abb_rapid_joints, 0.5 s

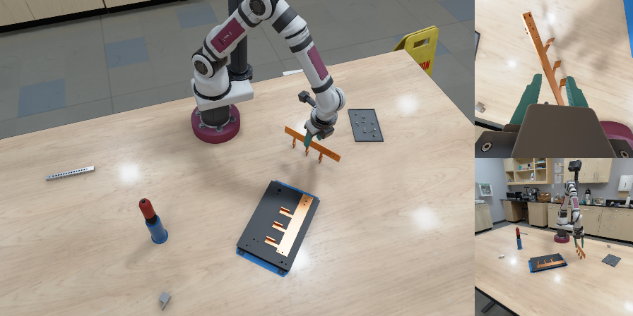R joints -39 31 111 2 56 -1, 232 254 96, -24 8 -97, 21 -97 -13, 37. Camera 839 -153 972, -57 15 -81, 29 96 -2
MoveAbsJ [-38.9,30.7,111.3,2.1,55.7,-1.2], vmax, fine, tool0;
g_MoveTo 36.5;

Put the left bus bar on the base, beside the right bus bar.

MoveAbsJ [-18.5,39.9,113.8,27.4,64.3,-10.3], vmax, fine, tool0;
g_MoveTo 22.5;
